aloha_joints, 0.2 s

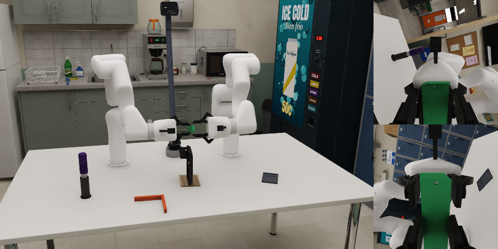R joints 43 -4 -32 144 97 81 -67, 414 -26 287, 1 100 0, 26 0 -97, 32. L joints 11 2 -1 137 98 83 -64, 450 22 297, 0 -100 0, -26 0 97, 48. Camera 1999 -380 785, -94 21 -28, 22 98 0
[0.194, 0.027, -0.017, 2.391, 1.705, 1.454, -1.115, 0.54, 0.753, -0.074, -0.557, 2.520, 1.701, 1.413, -1.162, 0.36]

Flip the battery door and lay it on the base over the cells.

[0.175, 0.020, -0.033, 2.399, 1.680, 1.477, -1.113, 0.54, 0.746, -0.076, -0.563, 2.522, 1.691, 1.420, -1.161, 0.25]
